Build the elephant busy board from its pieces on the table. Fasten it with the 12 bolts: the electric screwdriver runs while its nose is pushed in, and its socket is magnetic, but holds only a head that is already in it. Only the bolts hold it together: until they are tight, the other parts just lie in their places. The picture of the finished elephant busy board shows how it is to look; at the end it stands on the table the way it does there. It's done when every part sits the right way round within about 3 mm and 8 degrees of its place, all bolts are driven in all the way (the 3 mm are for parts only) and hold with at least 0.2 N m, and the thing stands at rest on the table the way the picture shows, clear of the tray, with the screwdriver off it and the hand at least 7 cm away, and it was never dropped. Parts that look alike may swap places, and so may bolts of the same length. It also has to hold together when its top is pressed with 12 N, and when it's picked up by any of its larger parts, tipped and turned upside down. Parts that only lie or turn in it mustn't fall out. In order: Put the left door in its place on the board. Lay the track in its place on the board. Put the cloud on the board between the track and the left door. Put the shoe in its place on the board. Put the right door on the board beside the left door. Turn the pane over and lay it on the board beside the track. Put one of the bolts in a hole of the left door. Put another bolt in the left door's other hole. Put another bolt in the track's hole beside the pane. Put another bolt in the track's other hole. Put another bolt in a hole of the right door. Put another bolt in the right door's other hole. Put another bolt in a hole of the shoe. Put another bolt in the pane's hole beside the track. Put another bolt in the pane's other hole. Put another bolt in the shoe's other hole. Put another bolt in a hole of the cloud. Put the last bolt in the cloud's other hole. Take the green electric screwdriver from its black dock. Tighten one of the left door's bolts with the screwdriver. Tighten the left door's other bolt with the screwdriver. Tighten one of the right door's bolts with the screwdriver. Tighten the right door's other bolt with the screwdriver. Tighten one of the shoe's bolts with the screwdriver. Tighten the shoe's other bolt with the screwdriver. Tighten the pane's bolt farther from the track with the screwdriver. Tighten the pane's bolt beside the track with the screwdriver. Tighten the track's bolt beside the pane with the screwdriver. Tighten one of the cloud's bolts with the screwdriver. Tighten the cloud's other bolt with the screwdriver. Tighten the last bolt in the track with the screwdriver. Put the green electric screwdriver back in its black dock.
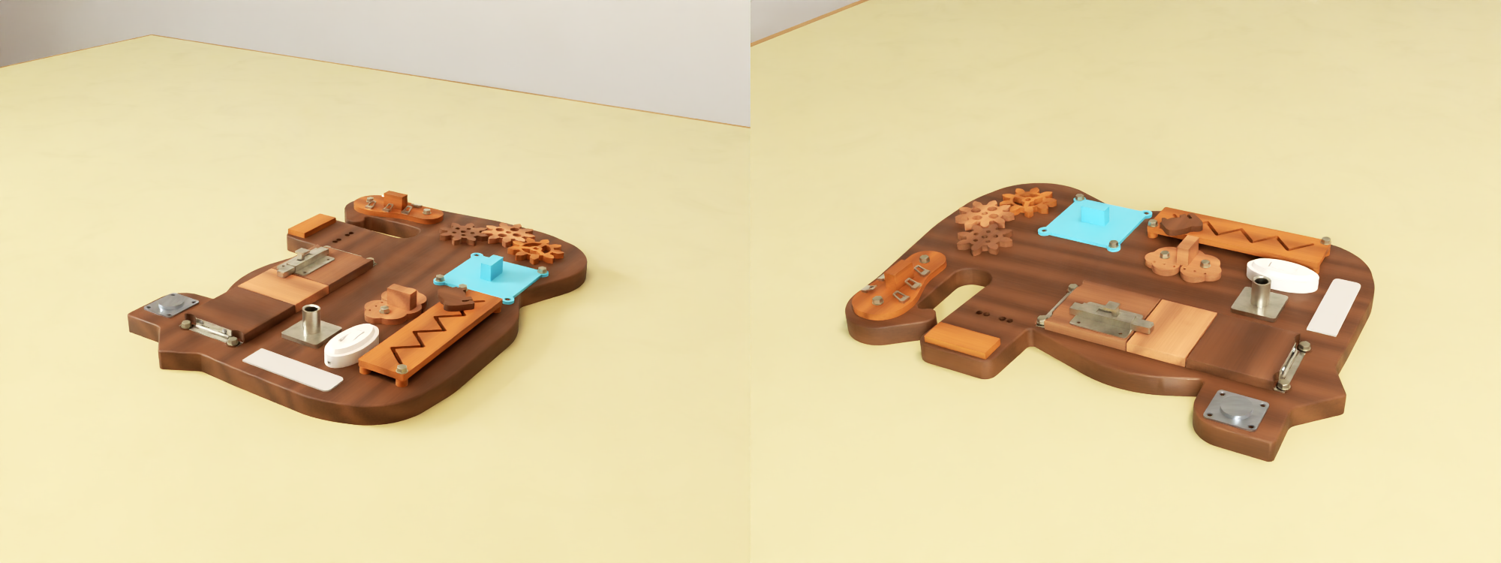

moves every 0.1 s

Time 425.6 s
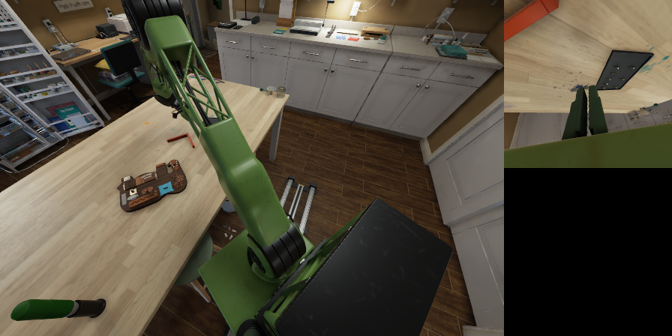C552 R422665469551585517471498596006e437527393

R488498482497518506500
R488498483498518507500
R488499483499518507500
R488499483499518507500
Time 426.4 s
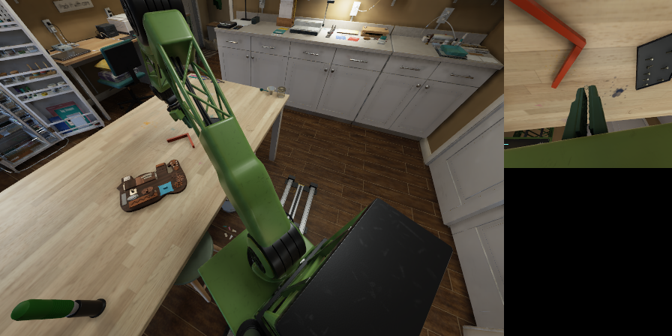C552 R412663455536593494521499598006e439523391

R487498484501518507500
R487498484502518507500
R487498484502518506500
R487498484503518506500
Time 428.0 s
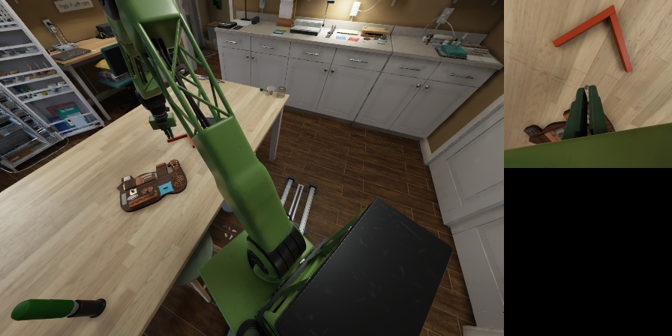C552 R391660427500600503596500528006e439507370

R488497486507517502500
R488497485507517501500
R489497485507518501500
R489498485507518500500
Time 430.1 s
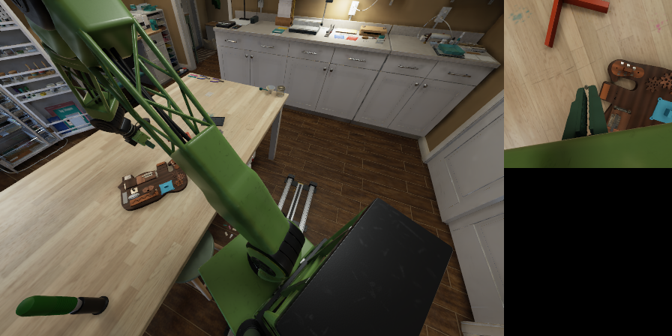C552 R375657406518594529585500448006e422505349

B486531489
B482537487
B478543484
B476549482
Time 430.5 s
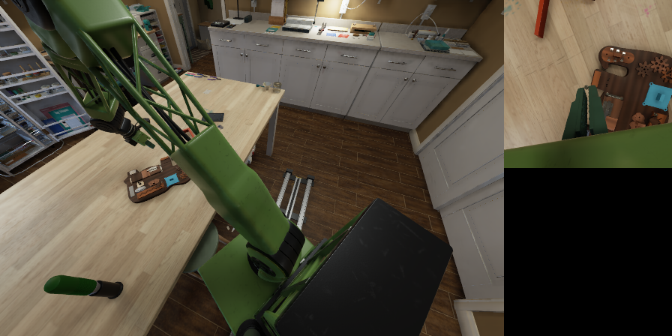C552 R375656406518594529585500448006e422505350

B473554481
B469557479
B467559478
B465561477
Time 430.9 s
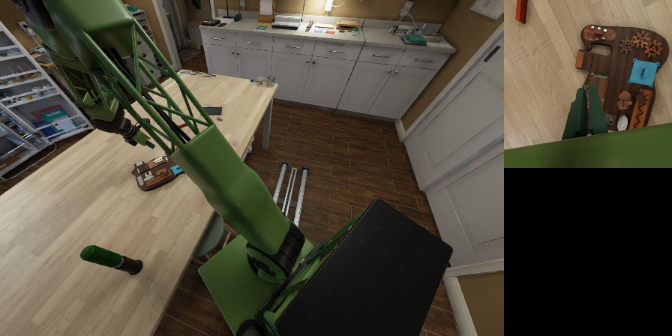C552 R375656406518594529585500448006e422505348

B463561477
B462560477
B463558477
B463556478
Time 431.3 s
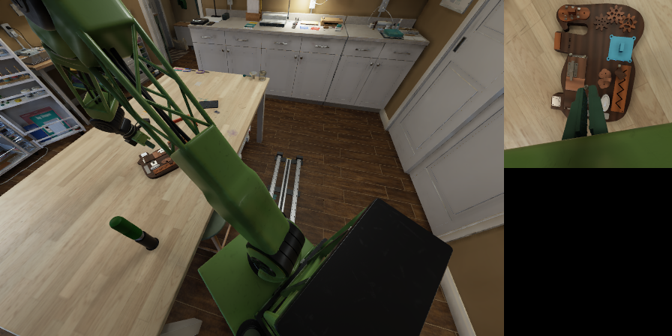C552 R375656406518594529585500448006e422505351

B463552479
B465548481
B469543483
B472537485
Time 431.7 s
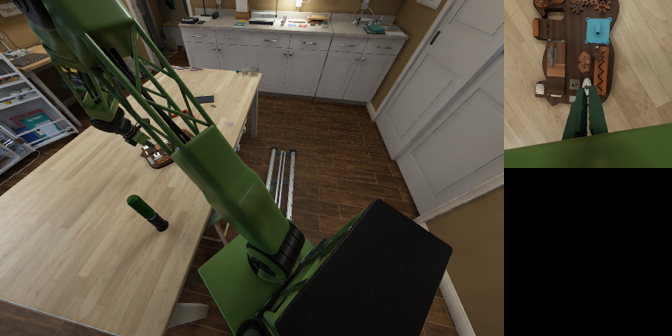C552 R375656406518594529585500448006e422505350

B475531487
B480525489
B485518492
B491511495
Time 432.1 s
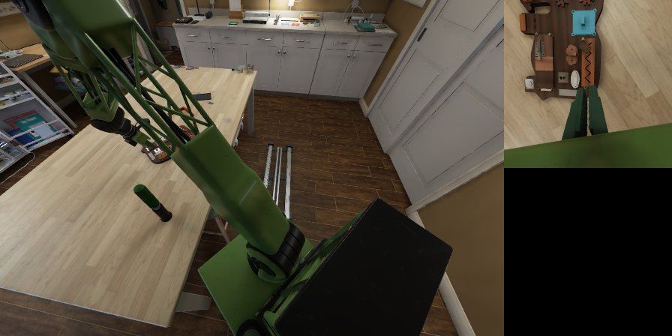C552 R375656406518594529585500448006e422505348

hold
hold
hold
hold
hold
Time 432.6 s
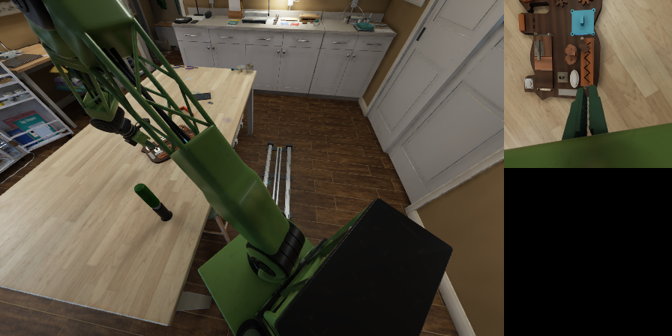C552 R375656406518594529585500448006e422505348

hold
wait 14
R500505499
R500516498
R499528497
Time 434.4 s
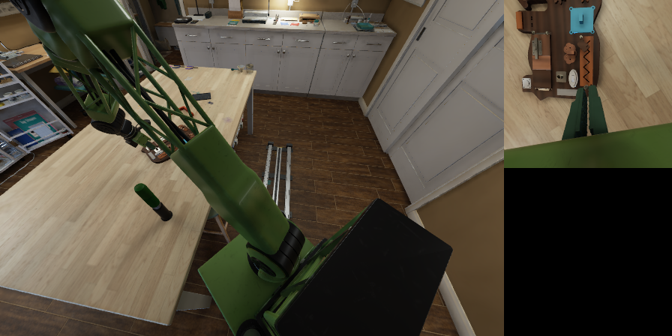C552 R375659406518594529585500448006e420507349

R498534497
R498534496
R498527496
R499518498
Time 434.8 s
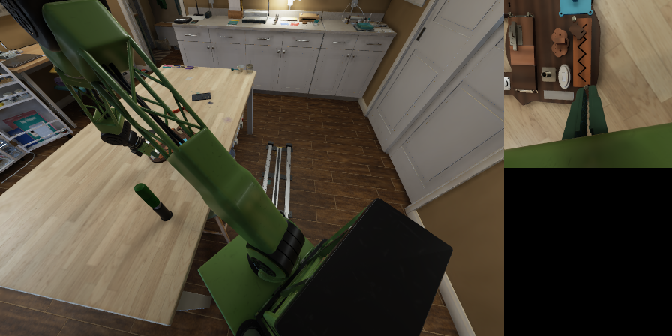C552 R375673404518594529585500448006e413515352

R500510500
R500506500
R500504500
hold
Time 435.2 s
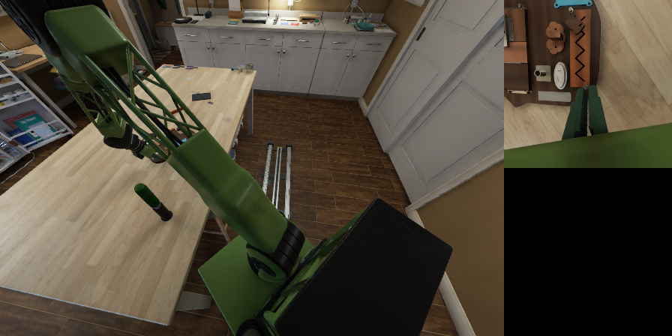C552 R374676404518594529585500448006e411517354

hold
hold
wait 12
R500501500
hold
